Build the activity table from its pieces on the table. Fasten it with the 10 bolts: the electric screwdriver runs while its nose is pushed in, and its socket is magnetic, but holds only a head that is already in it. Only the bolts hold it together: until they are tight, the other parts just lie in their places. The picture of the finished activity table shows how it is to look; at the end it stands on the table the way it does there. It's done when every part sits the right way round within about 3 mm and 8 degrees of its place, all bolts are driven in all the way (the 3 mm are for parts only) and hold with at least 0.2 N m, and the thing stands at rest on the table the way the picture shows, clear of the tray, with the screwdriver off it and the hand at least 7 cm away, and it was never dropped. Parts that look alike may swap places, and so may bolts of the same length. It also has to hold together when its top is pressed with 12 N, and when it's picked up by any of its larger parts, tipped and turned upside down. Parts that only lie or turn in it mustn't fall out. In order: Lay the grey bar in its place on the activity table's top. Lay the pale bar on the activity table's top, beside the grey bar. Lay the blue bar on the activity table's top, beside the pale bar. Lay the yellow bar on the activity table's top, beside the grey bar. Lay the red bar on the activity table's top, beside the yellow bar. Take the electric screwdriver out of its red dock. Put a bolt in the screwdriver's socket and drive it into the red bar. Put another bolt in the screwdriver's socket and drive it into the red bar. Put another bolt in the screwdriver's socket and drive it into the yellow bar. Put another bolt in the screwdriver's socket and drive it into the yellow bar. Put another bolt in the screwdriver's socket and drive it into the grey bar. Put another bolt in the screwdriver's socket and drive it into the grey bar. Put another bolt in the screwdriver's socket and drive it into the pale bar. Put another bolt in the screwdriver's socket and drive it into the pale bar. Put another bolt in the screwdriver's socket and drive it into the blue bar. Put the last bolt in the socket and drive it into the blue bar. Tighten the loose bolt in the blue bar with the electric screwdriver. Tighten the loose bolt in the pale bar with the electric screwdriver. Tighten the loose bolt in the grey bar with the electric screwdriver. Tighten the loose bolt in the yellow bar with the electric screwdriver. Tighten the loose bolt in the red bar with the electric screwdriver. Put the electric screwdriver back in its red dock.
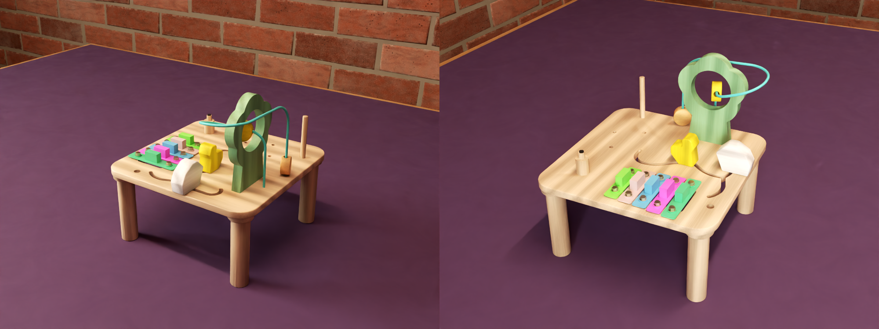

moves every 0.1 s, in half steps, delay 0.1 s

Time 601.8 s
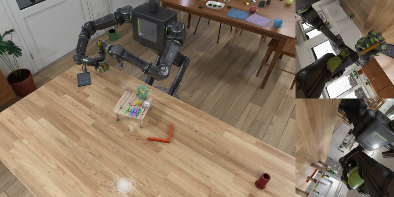C545 R423745559558512419581499558000t518540606i519553607m506544570r490541561l478540556e384716653 L409708561404529504493492401000t565404579i521466578m505471562r489472558l473463567e516726530

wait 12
R505494502500502500500
R505492502
R504492503
R503492501
hold
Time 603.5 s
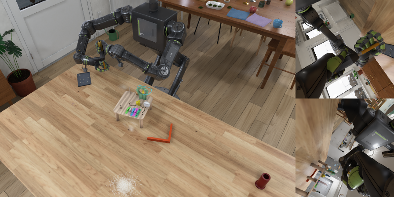C545 R423744560557512419582499558000t518540606i519553607m506544570r490541561l478540556e383716654 L409708562404529504493492401000t565404579i521466578m505471562r489472558l473463567e516726530

R504494498
hold
R503496501
hold
hold
